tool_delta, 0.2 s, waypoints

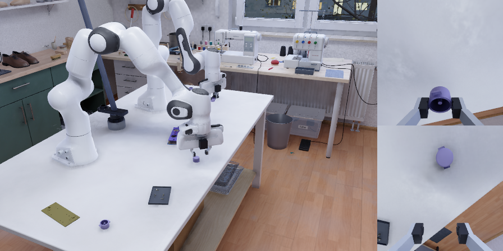R 34 734 1317, -1 100 0, 96 1 27, 46. L 125 703 1931, 0 100 0, 72 0 70, 31. Camera 1587, -1 42 91, 100 2 0

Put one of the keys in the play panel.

R500500500 L483476468500501535489
